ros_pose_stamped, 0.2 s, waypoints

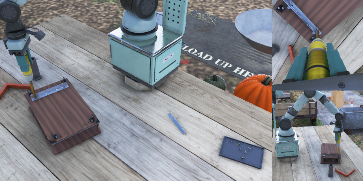R 464 -180 246, 0 1 -100, 73 68 1, 35. Camera 835 708 871, -56 -51 -66, -67 75 -1
pose: {position: {x: 0.4644, y: -0.1804, z: 0.2460}, orientation: {x: 0.397, y: 0.918, z: 0.004, w: 0.000}}
gripper: {position: 0.0354}

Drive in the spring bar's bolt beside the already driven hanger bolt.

pose: {position: {x: 0.4657, y: -0.1801, z: 0.2414}, orientation: {x: 0.397, y: 0.918, z: 0.000, w: -0.002}}
gripper: {position: 0.0000}
